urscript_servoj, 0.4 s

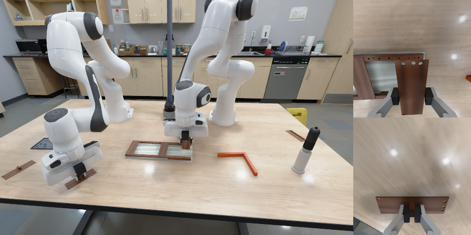R joints 2 33 4 126 -7 21 -43, 600 -295 16, 0 0 -100, -81 59 0, 7. L joints 18 13 14 151 -8 22 -141, 399 128 69, -7 4 -100, 2 100 4, 38. Camera 1050 144 532, -88 -8 -46, -9 100 -1
servoj([0.0307, 0.5837, 0.0762, 2.1956, -0.1152, 0.3659, -0.7432]) # right
rq_move(234) # right
servoj([0.3149, 0.2240, 0.2530, 2.6270, -0.1443, 0.3817, -2.4603]) # left
rq_move(135) # left

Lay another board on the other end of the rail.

rq_move(255) # right
servoj([0.3182, 0.2944, 0.2183, 2.6011, -0.1906, 0.3390, -2.4396]) # left
rq_move(149) # left
